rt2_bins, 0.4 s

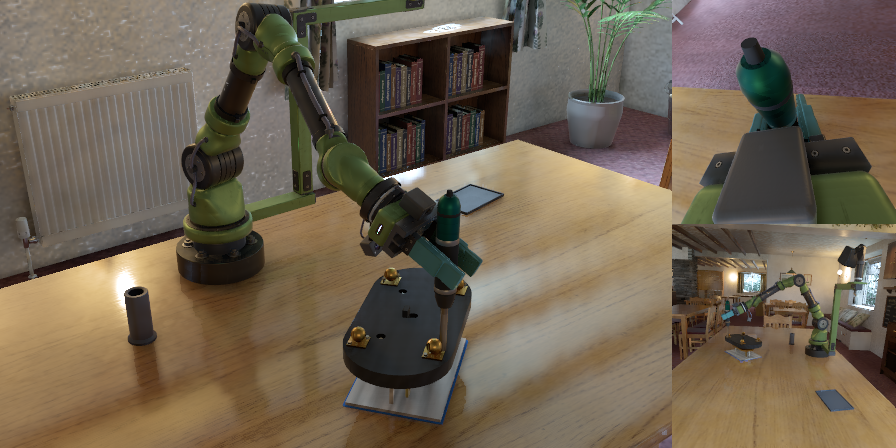R 619 39 236, 86 24 -45, 27 -96 0, 35. Camera 1268 -612 718, -74 52 -42, 58 81 -2

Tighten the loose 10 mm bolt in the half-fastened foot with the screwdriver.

0 128 128 127 128 128 128 255
